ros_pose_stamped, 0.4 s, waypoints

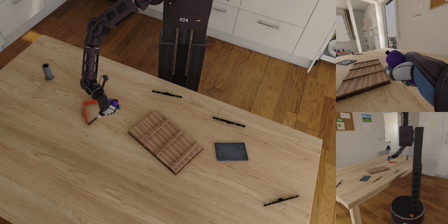R 368 -314 89, 15 80 -58, 94 6 33, 0, tips 30 55 86, 16 29 61, 5 27 61, -7 24 57, -19 28 49. Base. Camera 1243 -149 1208, -62 5 -79, 0 100 6
pose: {position: {x: 0.3679, y: -0.3144, z: 0.0889}, orientation: {x: -0.554, y: -0.697, z: -0.404, w: 0.211}}
gripper: {position: 0.0000}
thumb: {thumb_x: 0.0305, thumb_y: 0.0546, thumb_z: 0.0860}
index: {index_x: 0.0162, index_y: 0.0288, index_z: 0.0605}
middle: {middle_x: 0.0047, middle_y: 0.0272, middle_z: 0.0605}
ring: {ring_x: -0.0074, ring_y: 0.0243, ring_z: 0.0568}
little: {little_x: -0.0188, little_y: 0.0276, little_z: 0.0489}
base: {forward: 0.0000, left: 0.0000, turn_left: 0.000}

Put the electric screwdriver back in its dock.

pose: {position: {x: 0.3680, y: -0.3122, z: 0.0913}, orientation: {x: -0.556, y: -0.697, z: -0.400, w: 0.212}}
thumb: {thumb_x: 0.0286, thumb_y: 0.0593, thumb_z: 0.0824}
index: {index_x: 0.0173, index_y: 0.0376, index_z: 0.0435}
middle: {middle_x: 0.0055, middle_y: 0.0402, middle_z: 0.0495}
ring: {ring_x: -0.0086, ring_y: 0.0362, ring_z: 0.0467}
little: {little_x: -0.0178, little_y: 0.0366, little_z: 0.0399}
base: {forward: -0.0001, left: -0.0006, turn_left: 0.000}
